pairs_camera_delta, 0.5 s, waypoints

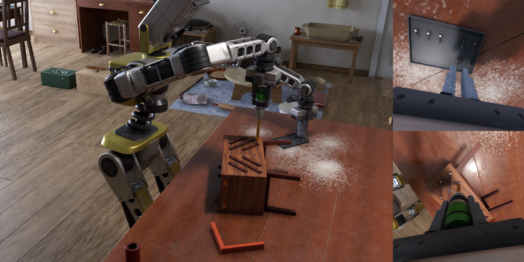R 225 -100 1613, -2 91 42, 86 23 -45, 37. L 464 8 2032, -2 91 42, 87 -18 45, 12. Base. Camera 885, 2 -91 -41

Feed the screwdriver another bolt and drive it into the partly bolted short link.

R: position x=+1 y=+1 z=+1 grip=-37 | L: position x=+0 y=+0 z=+0
